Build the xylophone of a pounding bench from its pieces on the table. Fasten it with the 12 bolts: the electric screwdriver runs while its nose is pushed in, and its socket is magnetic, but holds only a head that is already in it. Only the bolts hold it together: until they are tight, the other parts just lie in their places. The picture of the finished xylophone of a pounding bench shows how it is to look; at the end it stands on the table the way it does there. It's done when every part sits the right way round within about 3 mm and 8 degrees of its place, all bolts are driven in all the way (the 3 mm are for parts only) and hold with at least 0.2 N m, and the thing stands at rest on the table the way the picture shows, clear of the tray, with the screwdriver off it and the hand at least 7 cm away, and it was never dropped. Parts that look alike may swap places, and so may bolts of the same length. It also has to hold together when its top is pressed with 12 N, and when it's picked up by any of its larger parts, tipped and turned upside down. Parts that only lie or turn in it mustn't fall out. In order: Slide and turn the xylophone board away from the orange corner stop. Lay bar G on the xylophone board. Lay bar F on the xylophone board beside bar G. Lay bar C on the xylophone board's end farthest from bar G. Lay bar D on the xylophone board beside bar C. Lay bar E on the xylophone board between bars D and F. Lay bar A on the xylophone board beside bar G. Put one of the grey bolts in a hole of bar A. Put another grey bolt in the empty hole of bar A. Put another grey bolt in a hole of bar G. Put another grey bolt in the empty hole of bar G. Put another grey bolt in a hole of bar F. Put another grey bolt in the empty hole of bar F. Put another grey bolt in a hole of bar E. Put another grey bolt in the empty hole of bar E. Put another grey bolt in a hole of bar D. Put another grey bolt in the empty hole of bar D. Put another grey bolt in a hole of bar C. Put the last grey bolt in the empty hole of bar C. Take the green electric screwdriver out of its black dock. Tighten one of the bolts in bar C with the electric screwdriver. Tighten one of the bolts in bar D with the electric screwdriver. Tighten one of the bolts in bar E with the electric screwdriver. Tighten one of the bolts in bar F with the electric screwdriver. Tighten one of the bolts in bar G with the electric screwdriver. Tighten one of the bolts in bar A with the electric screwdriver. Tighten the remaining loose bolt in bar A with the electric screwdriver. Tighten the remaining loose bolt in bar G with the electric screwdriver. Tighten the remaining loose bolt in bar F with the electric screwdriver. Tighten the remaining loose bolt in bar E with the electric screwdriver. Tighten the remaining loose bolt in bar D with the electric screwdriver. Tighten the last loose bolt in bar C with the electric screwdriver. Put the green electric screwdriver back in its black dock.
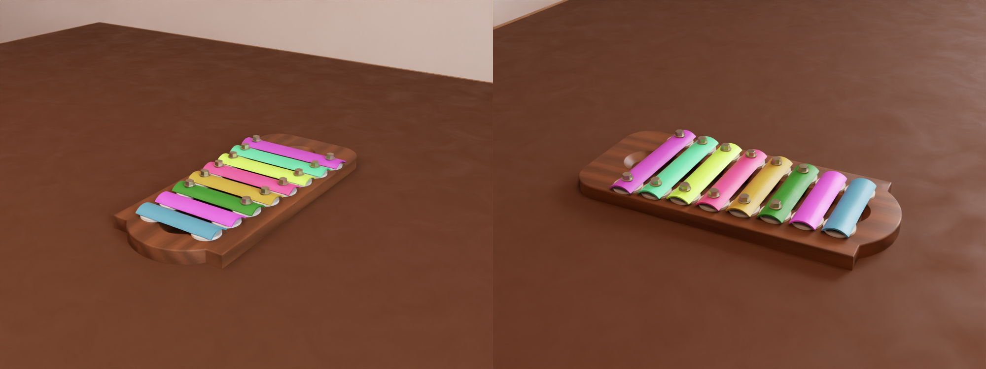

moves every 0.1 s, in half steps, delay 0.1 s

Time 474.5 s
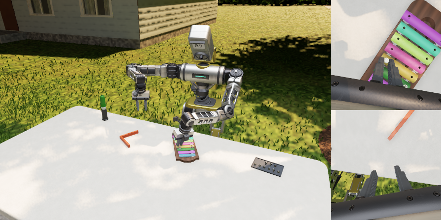C526 R458677615500600499400500507040e437628684 L516705550480593529591506542011e586665574

L500504500
L499504498
L499504498
L500504500
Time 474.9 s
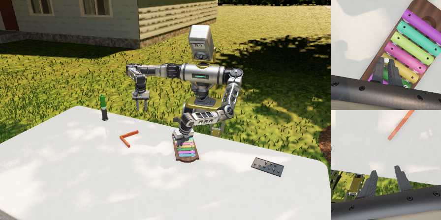C526 R458677615500600499400500507040e437628684 L516706550480593529591506542011e587665574

hold
hold
hold
hold
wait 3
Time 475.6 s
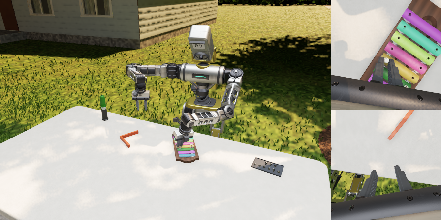C526 R458677615500600499400500507040e437628684 L516706550480593529591506542011e587665574

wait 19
L500500500502500499505
hold
L500500500500500500500
hold
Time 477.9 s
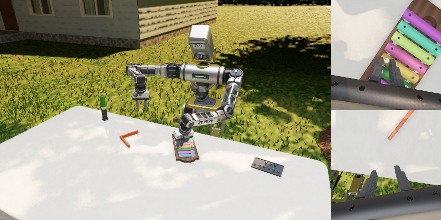C526 R458677615500600499400500507040e437628684 L516706550480593530591506542016e586665574

hold
hold
hold
hold
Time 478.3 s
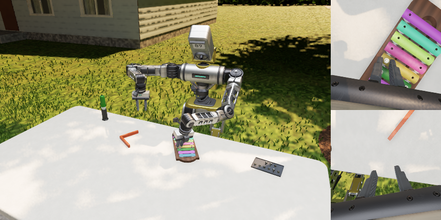C526 R458677615500600499400500507040e437628684 L516706550480593530591506542016e586665574

hold
hold
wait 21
L500498500
L500496500
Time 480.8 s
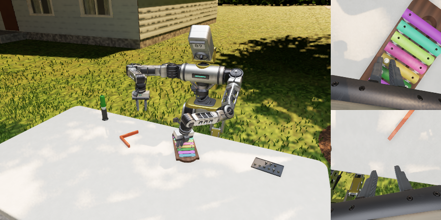C526 R458677615500600499400500507040e437628684 L516706550480593530591506542016e586665574

L500488500
L500482500
L504476500498500501500
L510472498496502501500
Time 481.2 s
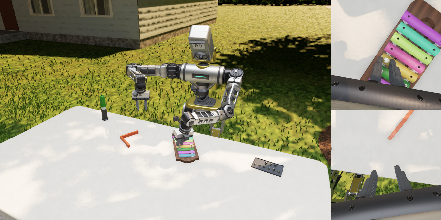C526 R458677615500600499400500507040e437628684 L516703550480593530591506542016e587664573

L533480491491508506500
L560494483482512509500
L581504476475516512500e590540498
L589508471471522514500
